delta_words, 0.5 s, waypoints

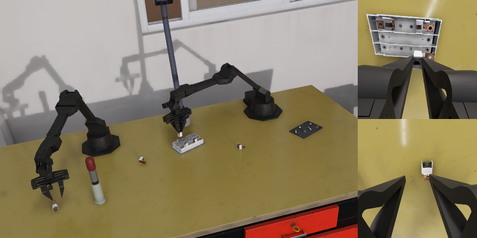R -633 1033 1265, 2 100 1, -94 3 -34, 37. L -99 1007 1673, 1 100 0, -83 0 -56, 11. Camera 1095, -5 49 87, 99 10 0

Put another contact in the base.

R left 12 down 6 near 8 cw 1 tipleft 1 L right 0 close 10
